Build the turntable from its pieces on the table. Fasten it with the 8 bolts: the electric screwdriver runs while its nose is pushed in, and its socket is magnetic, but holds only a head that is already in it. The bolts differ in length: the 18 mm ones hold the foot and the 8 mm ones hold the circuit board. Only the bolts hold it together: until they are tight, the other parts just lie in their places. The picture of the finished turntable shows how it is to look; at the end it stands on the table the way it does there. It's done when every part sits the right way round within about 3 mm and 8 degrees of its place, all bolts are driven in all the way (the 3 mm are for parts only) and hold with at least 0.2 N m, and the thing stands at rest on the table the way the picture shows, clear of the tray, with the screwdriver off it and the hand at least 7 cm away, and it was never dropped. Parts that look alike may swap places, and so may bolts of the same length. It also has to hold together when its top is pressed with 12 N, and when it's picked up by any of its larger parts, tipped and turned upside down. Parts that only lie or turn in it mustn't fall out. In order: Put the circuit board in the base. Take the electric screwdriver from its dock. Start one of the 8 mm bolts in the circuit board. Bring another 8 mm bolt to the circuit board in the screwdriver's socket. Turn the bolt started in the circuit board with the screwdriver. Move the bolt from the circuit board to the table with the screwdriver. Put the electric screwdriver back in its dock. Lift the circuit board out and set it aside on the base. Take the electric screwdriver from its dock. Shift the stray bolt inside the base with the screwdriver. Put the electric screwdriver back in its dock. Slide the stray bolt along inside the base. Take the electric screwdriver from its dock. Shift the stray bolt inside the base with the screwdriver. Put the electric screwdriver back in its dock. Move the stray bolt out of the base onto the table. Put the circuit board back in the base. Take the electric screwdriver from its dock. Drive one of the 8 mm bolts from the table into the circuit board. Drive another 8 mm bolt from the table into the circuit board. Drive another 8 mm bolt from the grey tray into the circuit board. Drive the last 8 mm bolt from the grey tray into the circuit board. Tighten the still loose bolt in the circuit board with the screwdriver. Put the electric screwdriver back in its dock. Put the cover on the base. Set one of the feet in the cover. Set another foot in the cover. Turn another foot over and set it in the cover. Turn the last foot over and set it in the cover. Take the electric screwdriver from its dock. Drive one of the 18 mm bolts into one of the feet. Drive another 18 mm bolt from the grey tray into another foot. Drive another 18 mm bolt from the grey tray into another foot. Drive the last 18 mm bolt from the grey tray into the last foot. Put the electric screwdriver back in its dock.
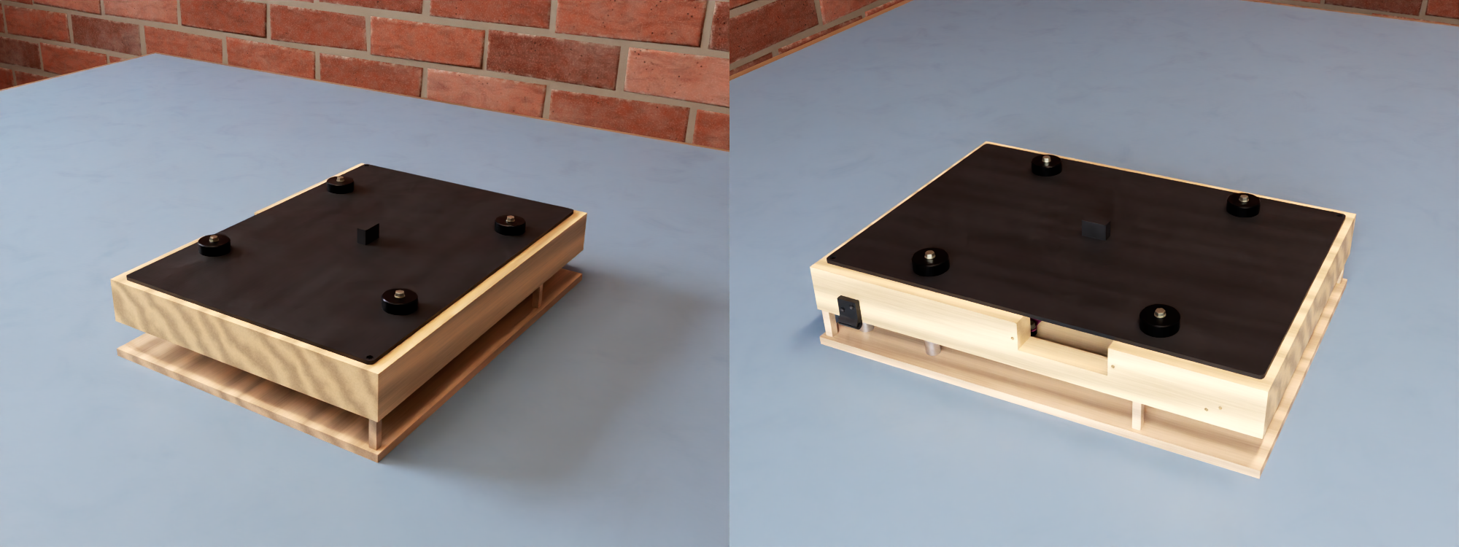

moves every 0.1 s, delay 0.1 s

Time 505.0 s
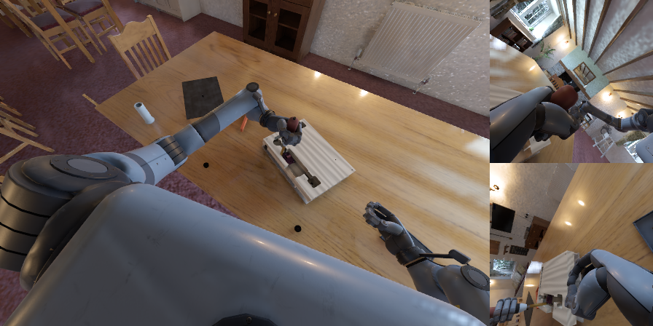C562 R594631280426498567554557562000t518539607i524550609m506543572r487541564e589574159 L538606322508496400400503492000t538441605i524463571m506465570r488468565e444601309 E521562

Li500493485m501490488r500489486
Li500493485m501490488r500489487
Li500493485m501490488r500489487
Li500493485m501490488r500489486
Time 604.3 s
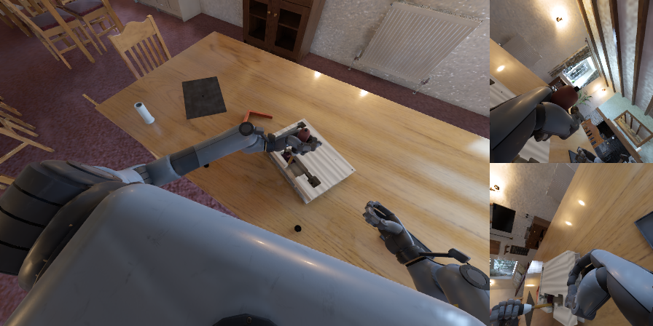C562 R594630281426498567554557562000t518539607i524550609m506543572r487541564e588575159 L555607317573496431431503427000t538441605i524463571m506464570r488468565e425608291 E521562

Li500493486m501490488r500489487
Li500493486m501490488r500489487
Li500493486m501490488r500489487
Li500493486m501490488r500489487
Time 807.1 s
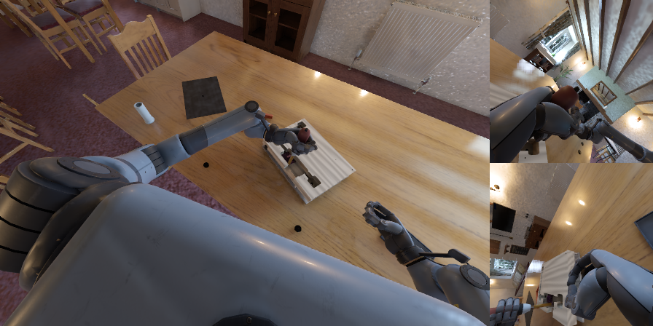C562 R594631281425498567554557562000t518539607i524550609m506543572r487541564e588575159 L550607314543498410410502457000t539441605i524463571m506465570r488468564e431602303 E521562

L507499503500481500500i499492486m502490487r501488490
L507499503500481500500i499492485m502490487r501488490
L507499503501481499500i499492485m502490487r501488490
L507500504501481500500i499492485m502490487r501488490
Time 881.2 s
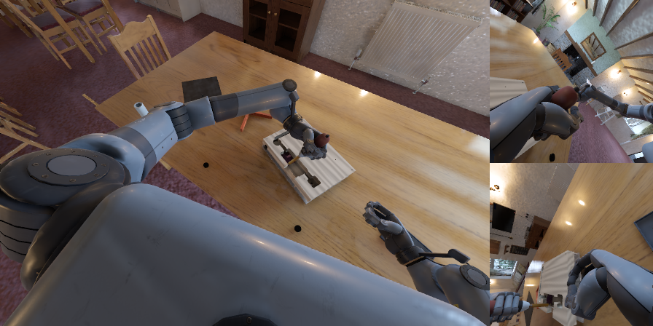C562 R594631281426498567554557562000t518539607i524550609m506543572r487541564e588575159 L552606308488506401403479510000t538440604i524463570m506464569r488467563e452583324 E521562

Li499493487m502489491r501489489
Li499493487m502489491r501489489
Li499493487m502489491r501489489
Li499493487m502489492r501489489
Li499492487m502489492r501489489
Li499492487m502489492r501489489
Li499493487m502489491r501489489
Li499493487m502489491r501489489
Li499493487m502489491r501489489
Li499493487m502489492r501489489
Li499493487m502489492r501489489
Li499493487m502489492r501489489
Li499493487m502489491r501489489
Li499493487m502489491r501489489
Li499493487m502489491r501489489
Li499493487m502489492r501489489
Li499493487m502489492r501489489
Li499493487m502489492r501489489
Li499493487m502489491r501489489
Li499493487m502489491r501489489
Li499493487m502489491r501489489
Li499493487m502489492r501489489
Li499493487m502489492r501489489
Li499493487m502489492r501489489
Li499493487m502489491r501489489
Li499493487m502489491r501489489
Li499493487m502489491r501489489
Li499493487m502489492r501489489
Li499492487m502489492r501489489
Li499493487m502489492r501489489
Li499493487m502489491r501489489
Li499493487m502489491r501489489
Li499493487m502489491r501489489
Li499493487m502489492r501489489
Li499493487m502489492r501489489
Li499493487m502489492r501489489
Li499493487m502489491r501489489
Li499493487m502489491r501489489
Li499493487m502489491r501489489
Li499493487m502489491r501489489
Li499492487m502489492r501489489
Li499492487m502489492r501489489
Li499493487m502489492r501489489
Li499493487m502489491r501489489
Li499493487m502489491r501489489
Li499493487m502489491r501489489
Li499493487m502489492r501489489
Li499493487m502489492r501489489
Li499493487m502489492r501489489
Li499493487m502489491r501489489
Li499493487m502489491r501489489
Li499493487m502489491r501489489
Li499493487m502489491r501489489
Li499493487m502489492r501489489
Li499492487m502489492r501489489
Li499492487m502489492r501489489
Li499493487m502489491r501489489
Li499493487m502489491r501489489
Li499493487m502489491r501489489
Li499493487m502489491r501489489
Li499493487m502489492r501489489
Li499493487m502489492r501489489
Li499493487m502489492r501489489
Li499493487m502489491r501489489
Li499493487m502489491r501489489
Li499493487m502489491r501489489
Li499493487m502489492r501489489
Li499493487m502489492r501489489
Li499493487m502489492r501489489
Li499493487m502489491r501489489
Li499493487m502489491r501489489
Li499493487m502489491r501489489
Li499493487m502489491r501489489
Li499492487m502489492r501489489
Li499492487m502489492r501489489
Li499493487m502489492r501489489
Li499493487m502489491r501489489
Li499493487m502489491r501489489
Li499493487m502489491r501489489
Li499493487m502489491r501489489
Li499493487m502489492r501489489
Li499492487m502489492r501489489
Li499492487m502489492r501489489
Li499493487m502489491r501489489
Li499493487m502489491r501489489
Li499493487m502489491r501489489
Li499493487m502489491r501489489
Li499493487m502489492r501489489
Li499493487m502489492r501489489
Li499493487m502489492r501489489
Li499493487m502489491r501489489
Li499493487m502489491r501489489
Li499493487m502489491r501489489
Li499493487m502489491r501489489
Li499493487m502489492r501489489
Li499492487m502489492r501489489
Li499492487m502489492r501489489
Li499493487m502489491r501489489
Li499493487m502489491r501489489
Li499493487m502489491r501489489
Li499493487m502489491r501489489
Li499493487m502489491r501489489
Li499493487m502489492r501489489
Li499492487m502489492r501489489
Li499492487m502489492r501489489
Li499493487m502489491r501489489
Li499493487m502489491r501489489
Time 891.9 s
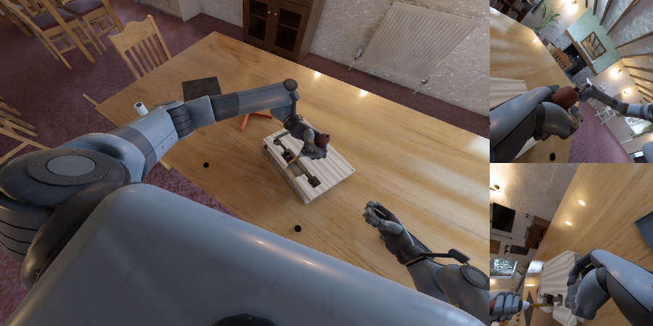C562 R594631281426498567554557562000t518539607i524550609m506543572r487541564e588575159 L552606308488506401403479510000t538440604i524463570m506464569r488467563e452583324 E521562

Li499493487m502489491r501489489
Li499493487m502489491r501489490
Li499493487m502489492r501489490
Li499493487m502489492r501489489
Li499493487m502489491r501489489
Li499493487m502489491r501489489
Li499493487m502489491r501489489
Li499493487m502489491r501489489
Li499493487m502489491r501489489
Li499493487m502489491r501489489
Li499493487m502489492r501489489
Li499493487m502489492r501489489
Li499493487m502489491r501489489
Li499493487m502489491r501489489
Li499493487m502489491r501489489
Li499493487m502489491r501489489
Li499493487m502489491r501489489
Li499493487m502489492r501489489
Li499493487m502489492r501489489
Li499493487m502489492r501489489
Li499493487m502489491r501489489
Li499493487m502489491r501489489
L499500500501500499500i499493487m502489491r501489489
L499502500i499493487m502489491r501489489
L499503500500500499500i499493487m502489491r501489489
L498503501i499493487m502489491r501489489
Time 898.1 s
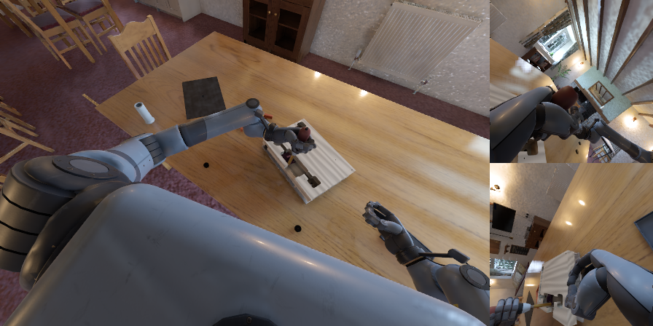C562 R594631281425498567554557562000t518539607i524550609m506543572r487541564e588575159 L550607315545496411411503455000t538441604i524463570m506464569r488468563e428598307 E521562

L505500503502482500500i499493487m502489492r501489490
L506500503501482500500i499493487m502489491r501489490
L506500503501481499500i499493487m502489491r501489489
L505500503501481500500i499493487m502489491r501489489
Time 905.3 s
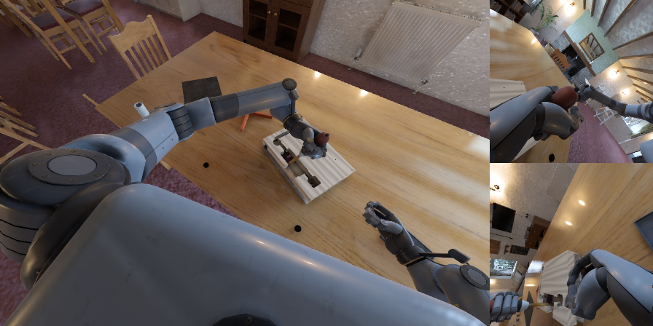C562 R594631281426498567554557562000t518539607i524550609m506543572r487541564e588575159 L551605308488506401402481510000t538441604i524463570m506464569r488467563e452584323 E521562

Li498493487m502489492r502489489
Li498493487m502489492r502489489
L500500499i498493487m502489491r502489489
L499503500i498493487m502489491r502489489e500498501
L499504500i498493487m502489491r502489489
L499504500i498493487m502489492r502489489
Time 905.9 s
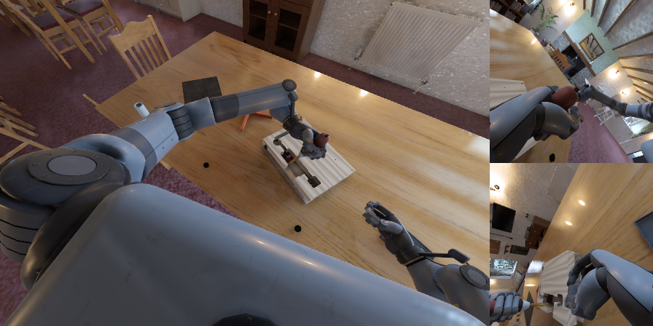C562 R594631281426498567554557562000t518539607i524550609m506543572r487541564e588575159 L551606308488506401402481510000t538441604i524463570m506464569r488467563e452584323 E521562

L499504500i498493487m502489492r502489489
L500504501i498493487m502489492r502489489
L500504500i498493487m502489491r502489489
L500503499i498493487m502489491r502489489
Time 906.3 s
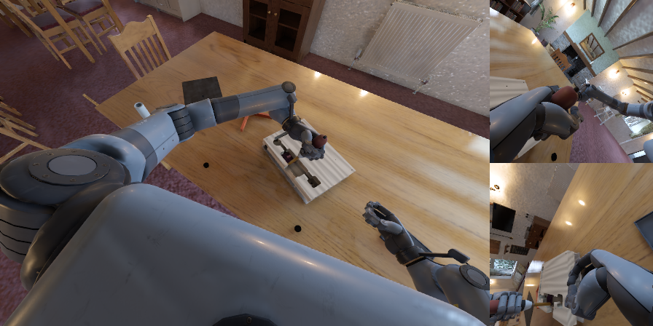C562 R594631281426498567554557562000t518539607i524550609m506543572r487541564e588575159 L551608309488506401402481510000t538441604i524463570m506464569r488467563e453584323 E521562

L499502500i498493487m502489491r502489489
L498501501i498493487m502489492r502489489
L497501501i498493487m502489492r502489489
L497501502i498493487m502489492r502489489
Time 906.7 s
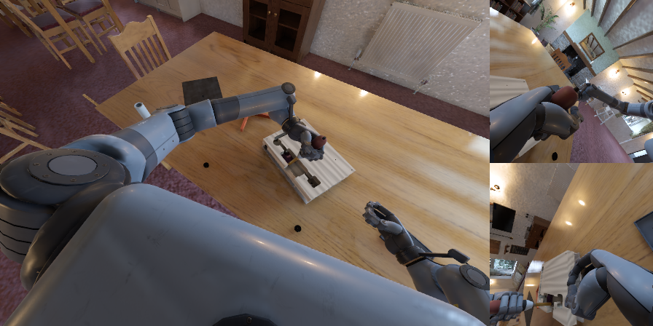C562 R594631281426498567554557562000t518539607i524550609m506543572r487541564e588575159 L550609309488506401402481510000t538441604i524463570m506464569r488467563e453585323 E521562

L498500502i498493487m502489491r502489489
L498500501i498492487m502489491r502489489
L495499503499500498500i498492487m502489491r502489489
L489498506497500493500i498492487m502489492r502489489
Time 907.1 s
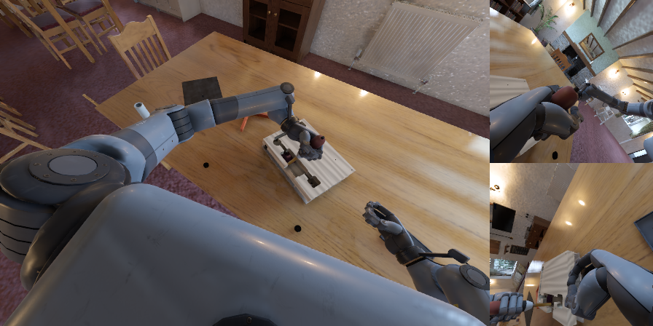C562 R594631281426498567554557562000t518539607i524550609m506543572r487541564e588575159 L549609309488505401402483511000t538441604i524463570m506464569r488467563e452585323 E521562

L486497509495500490500i498493487m502489492r502489489
L486497510494500491500i498493487m502489491r502489489
L488497509495500492500i498493487m502489491r502489489
L490498507496500492500i498492487m502489491r502489489
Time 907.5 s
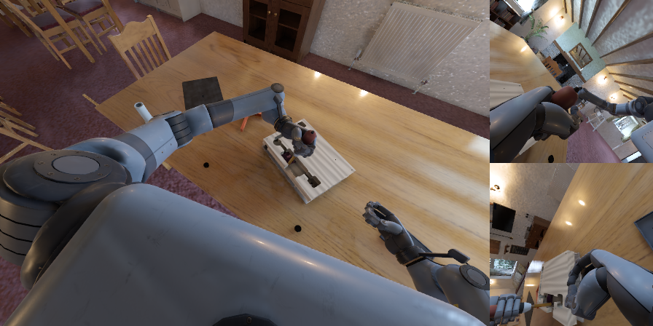C562 R594631281426498567554557562000t518539607i524550609m506543572r487541564e588575159 L543607313489499401401498511000t538441604i524463570m506464569r488467563e450589320 E521562

L493499504497500494500i498492487m502489491r502489489
L497500502i498493487m502489492r502489489e501507495
L499500501i498493487m502489492r502489489
Li498493487m502489492r502489489
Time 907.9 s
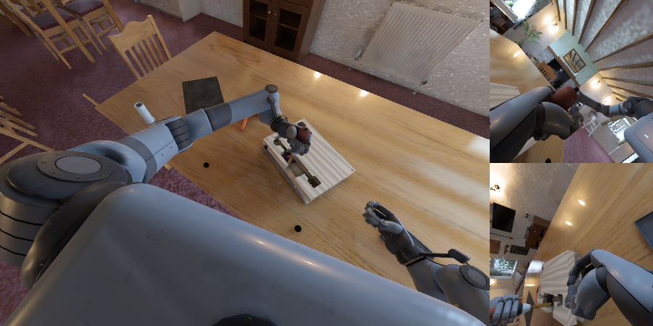C562 R594631281426498567554557562000t518539607i524550609m506543572r487541564e589575159 L541607314489496401401504511000t538441604i524463570m506464569r488467563e450591319 E521562

Li498493487m502489491r502489489
Li498493487m502489491r502489489
Li498493487m502489491r502489489
Li498492487m502489491r502489489
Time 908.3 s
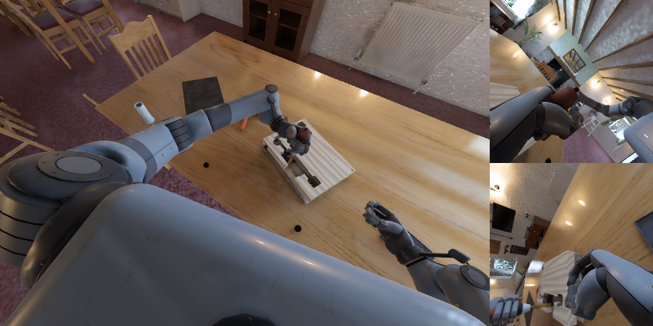C562 R594631281426498567554557562000t518539607i524550609m506543572r487541564e588575159 L541607314489496401401504511000t538441604i524463570m506464569r488467563e450591318 E521562

Li498492487m502489492r502489489
Li498493487m502489492r502489489
L501500500501498500500i498493487m502489492r502489489
L504500500500491500500i498493487m502489491r502489489
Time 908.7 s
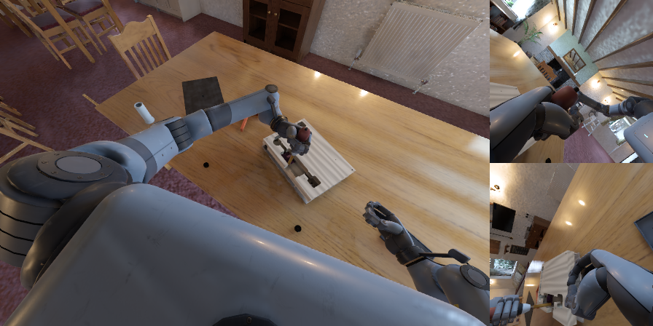C562 R594631281426498567554557562000t518539607i524550609m506543572r487541564e588575159 L542607314490497401401503510000t538441604i524463570m506464569r488467563e450591318 E521562

L506499500500485500500i498493487m502489491r502489489
L506500500501482499500i498493487m502489491r502489489
L507500499501481499500i498492487m502489491r502489489
L507500500501481499500i498493487m502489491r502489489
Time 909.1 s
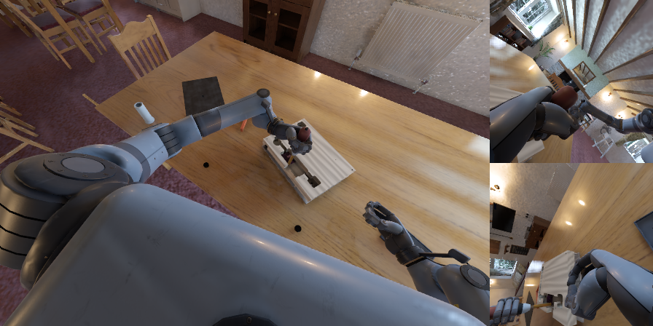C562 R594631281425498567554557562000t518539607i524550609m506543572r487541564e589575159 L545607314515496401401503485000t538441604i524463570m506464569r488467563e439595314 E521562

L507501500500481499500i498493487m502489492r502489489
L507501501500481500500i498493487m502489492r502489489
L506501502501481500500i498493487m502488492r502489489e479504487
L506501502500481499500i498492487m502489492r502489489
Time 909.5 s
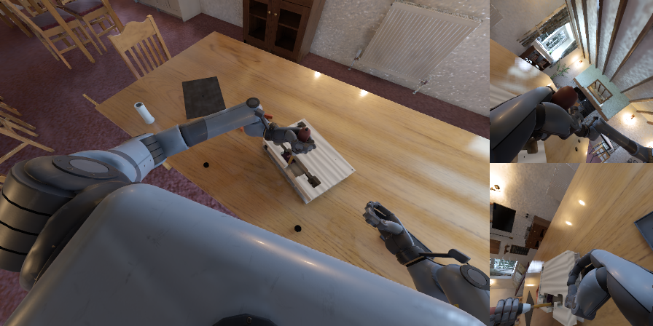C562 R594631281425498567554557562000t518539607i524550609m506543572r487541564e588575159 L549607314539497408408503461000t538441604i524463570m506464569r488468563e431597309 E521562

L506501503500481499500i498493487m502489491r502489489
L506500504500481500500i498493487m502489491r502489489
L507500504500481500500i498493487m502489491r502489489e486501490
L506500504500482500500i498492487m502489492r502489489
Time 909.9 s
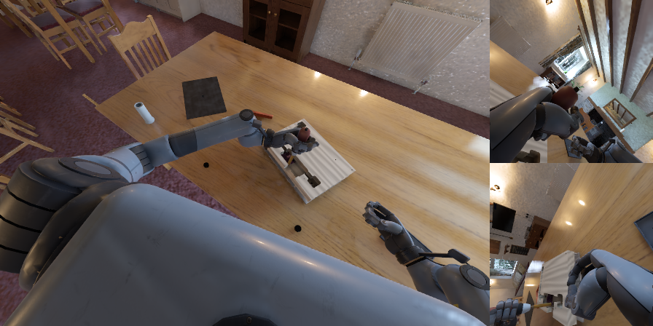C562 R594631281426498567554557562000t518539607i524550609m506543572r487541564e588575159 L553607316567496425426504433000t538441604i524463570m506464569r488468563e422599302 E521562

L505500504501482500500i498493487m502488492r502489489
L505500505501481499500i498493487m502488492r502489489
L505500506500481499500i498493487m502489491r502489489
L504500506500481500500i498493487m502489491r502489489
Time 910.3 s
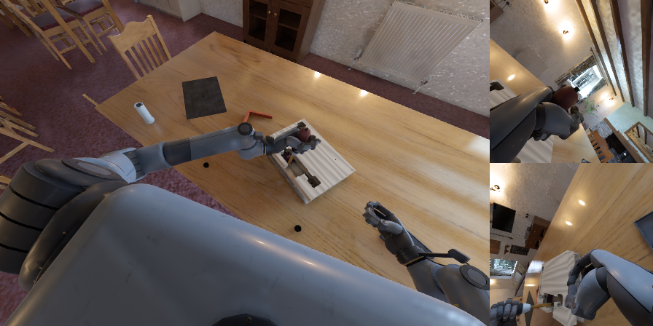C562 R594631281426498567554557562000t518539607i524550609m506543572r487541564e588575159 L555607319585496447447504415000t538441604i524463570m506464569r488468563e418599299 E521562

L504500506500481500500i498493487m502489491r502489489
L504500506500482500500i498492487m502489492r502489489
L503500505501482500500i498493487m502488492r502489490e505507495
L503500506501481500500i498493487m502488492r502489490
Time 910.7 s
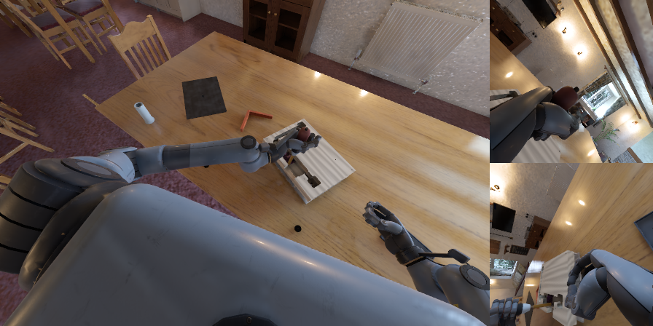C562 R594631281426498567554557562000t518539607i524550609m506543572r487541564e588575159 L557607322595496469470504405000t538441604i524463570m506464569r488468563e418598300 E521562

L503500506500481500500i498493487m502489491r502489490
L502500507500481500500i498493487m502489491r502489489
L501500507500482500500i498493487m502489491r502489489
L501500507500482499500i498493487m502489491r502489489
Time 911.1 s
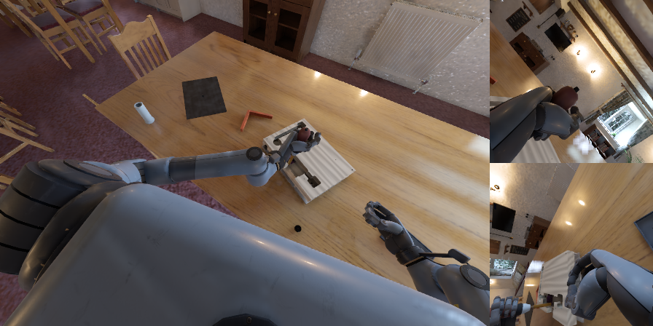C562 R594631281426498567554557562000t518539607i524550609m506543572r487541564e588575159 L558607326600496501502504400000t538441604i524463570m506464569r488467563e424606292 E521562

L501501507500481500500i498493487m502489491r502489489
L500501507500481500500i498493487m502489492r502489490
L500500507500481499500i498493487m502489492r502489490
L499500506500481500500i498493487m502489492r502489490
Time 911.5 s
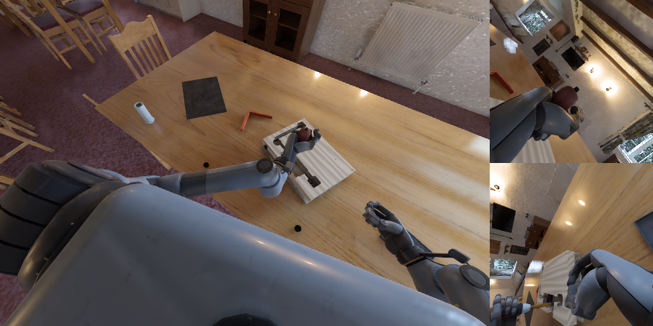C562 R594631281426498567554557562000t518539607i524550609m506543572r487541564e588575159 L558607330595496530530504405000t538441604i524463570m506464569r488467563e433614283 E521562

L498500505500484500500i498493487m502489491r502489490
L499500503500490499500i498493487m502489491r502489489
Li498493487m502489491r502489489
Li498493487m502489491r502489489
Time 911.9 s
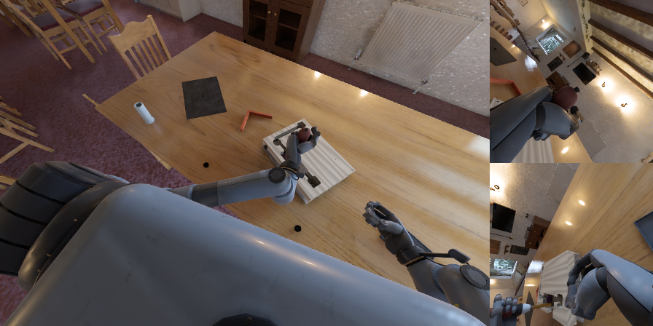C562 R594631281426498567554557562000t518539607i524550609m506543572r487541564e588575159 L557607332589496545545504411000t538441604i524463570m506464569r488467563e439617278 E521562

Li498493487m502489492r502489489
Li498493487m502489492r502489489
Li498493487m502489492r502489489
Li498493487m502489491r502489489
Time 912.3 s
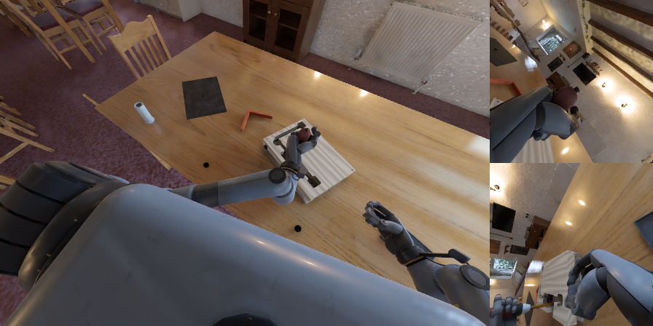C562 R594631281426498567554557562000t518539607i524550609m506543572r487541564e588575159 L557607332589496545545504411000t538441604i524463570m506464569r488467563e439617278 E521562

Li498493487m502489491r502489489
Li498493487m502489491r502489489
Li498493487m502489491r502489489
L499500500i498493487m502489491r502489489
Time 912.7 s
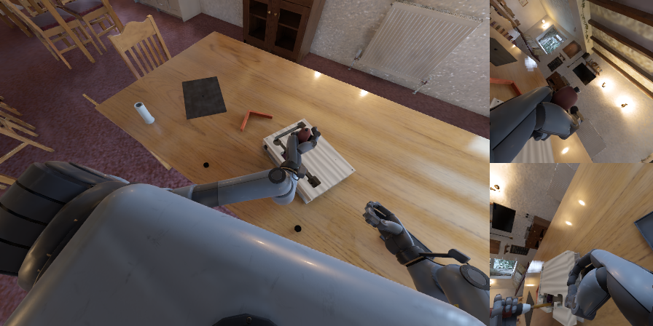C562 R594631281426498567554557562000t518539607i524550609m506543572r487541564e588575159 L557607332589496544545504411000t538441604i524463570m506464569r488467563e439617278 E521562

L499499501i498493487m502489492r502489489
L500496501500500500500i498493487m502489492r502489489
L500494500i498493487m502489492r502489489
L500491498500503500500i498493487m502489491r502489489
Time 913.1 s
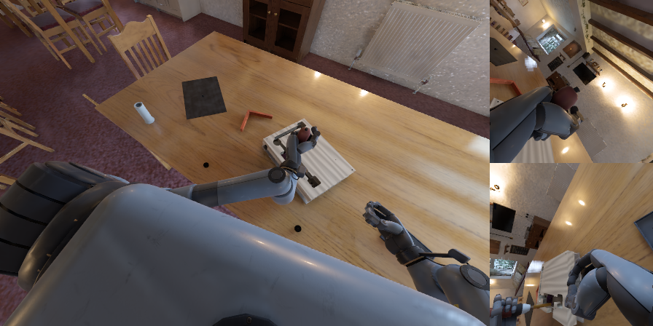C562 R594631281426498567554557562000t518539607i524550609m506543572r487541564e588575159 L557606332589496544545504411000t538441604i524463570m506464569r488467563e438617277 E521562

L500493496499508501500i498493487m502489491r502489489
L500495495499512501500i498493487m502489491r502489489
L501496494500516500500i498493487m502489492r502489489
L501497493500518500500i498493487m502489492r502489489
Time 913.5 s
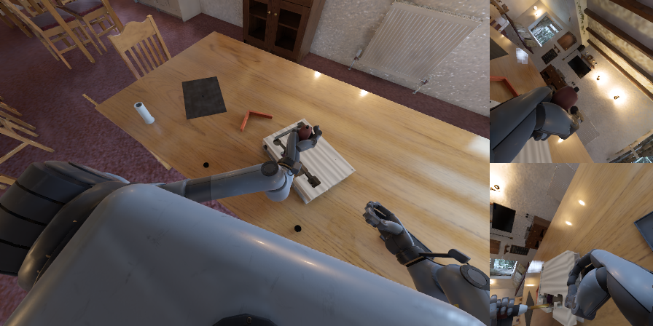C562 R594631281426498567554557562000t518539607i524550609m506543572r487541564e588575159 L558604330596496528529504404000t538441604i524463570m506464569r488467563e432614283 E521562

L501497493500518501500i498493487m502489492r502489489
L500498493500519501500i498493487m502489491r502489489
L499499493500519501500i498493487m502489491r502489489
L498499494500519501500i498493487m502489491r502489489
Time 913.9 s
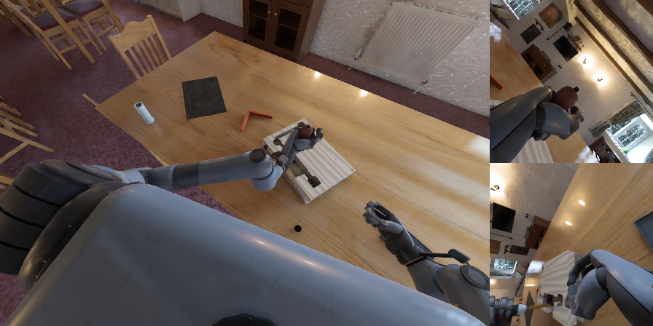C562 R594631281426498567554557562000t518539607i524550609m506543572r487541564e588575159 L558603326600496501501503400000t538441604i524463570m506464569r488467563e423606292 E521562

L498498494500519500500i498493487m502489492r502489489
L498499494500519500500i498493487m502489492r502489489
L497499494501519501500i498493487m502489492r502489490
L496499495501518501500i498493487m502489491r502489490
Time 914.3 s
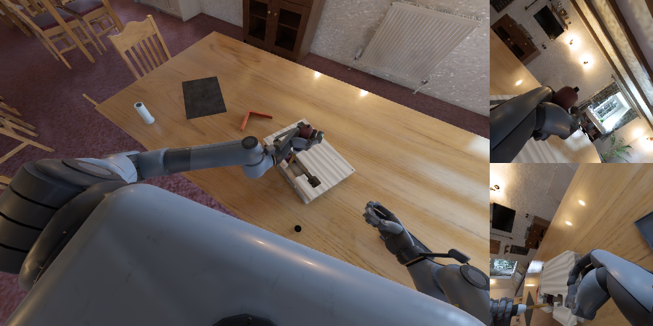C562 R594631281426498567554557562000t518539607i524550609m506543572r487541564e588575159 L557603322596496473473504404000t538441604i524463570m506464569r488467563e418598300 E521562

L495500494500518501500i498493487m502489491r502489489
L495500494500519501500i498493487m502489491r502489489
L495500494500519501500i498493487m502489492r502489489
L495499496501518501500i498493487m502489492r502489489
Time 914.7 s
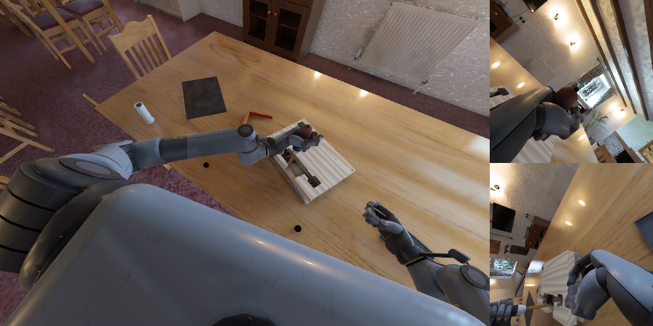C562 R594631281426498567554557562000t518539607i524550609m506543572r487541564e588575159 L555603319585496447447503415000t538441604i524463570m506464569r488467563e417595303 E521562

L495500497501518500500i498493487m502489492r502489489
L495500497501518500500i498493487m502489491r502489489
L495499496500518501500i498493487m502489491r502489489
L495498496500519501500i498493487m502489491r502489489
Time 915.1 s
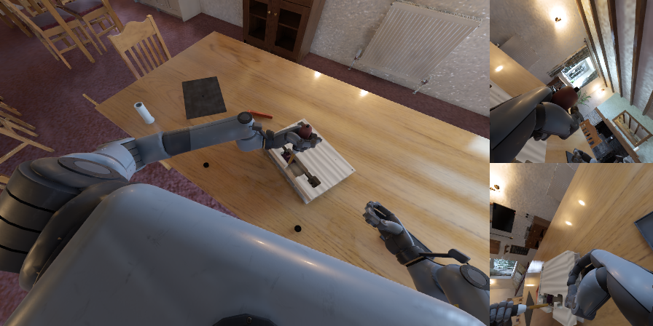C562 R594631281426498567554557562000t518539607i524550609m506543572r487541564e588575159 L553603316567496426426503433000t538441604i524463570m506464569r488467563e420595305 E521562

L495499496501519500500i498493487m502489492r502489489e515496513
L494500498501518500500i498493487m502489492r502489489
L494500499501518500500i498493487m502489492r502489489e519503507
L494500499501518501500i498493487m502489491r502489489
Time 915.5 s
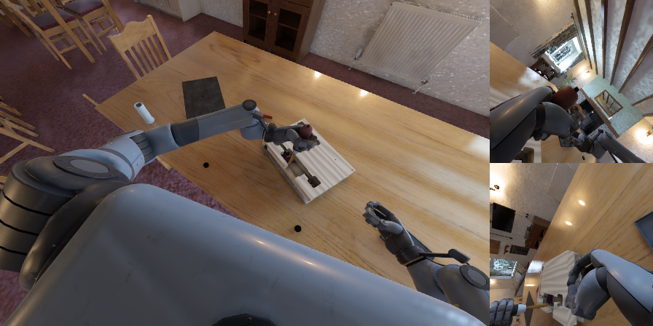C562 R594631281426498567554557562000t518539607i524550609m506543572r487541564e588575159 L549603315544495410410504456000t538441604i524463570m506464569r488467563e427595309 E521562

L495500497501519502500i498493487m502489491r502489489
L498500496501518503500i498493487m502489491r502489489
L502501495502517506500i498493487m502489492r502489489
L505501494503516508500i498493487m502489492r502489489
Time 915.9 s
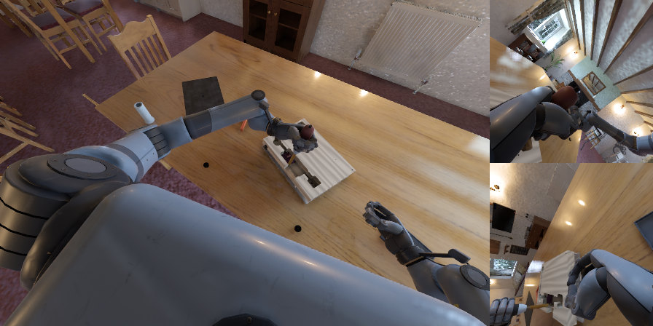C562 R594631281426498567554557562000t518539607i524550609m506543572r487541564e588575159 L548604313518498402402499482000t538441604i524463570m506464569r488467563e437592315 E521562

L507501493504515509500i498493487m502489492r502489489
L508501492505515509500i498493487m502489491r502489489
L508501492505514509500i498493487m502489491r502489489
L506500493504511507500i498493487m502489491r502489489
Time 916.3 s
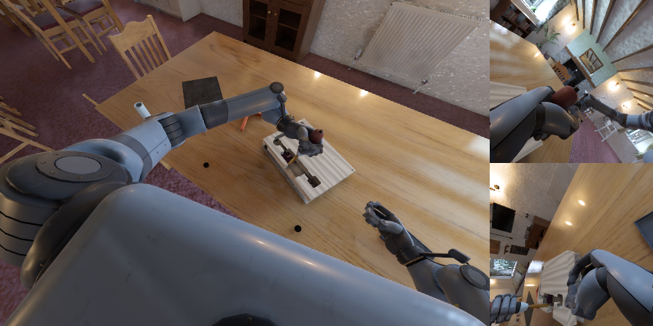C562 R594631281426498567554557562000t518539607i524550609m506543572r487541564e588575159 L550605309496503400401485504000t538441604i524463570m506464569r488467563e448587321 E521562

L503499496503507504500i498493487m502489492r502489489
L500499498503504502500i498493487m502489492r502489489
Li498493487m502489492r502489489
Li498493487m502489491r502489489
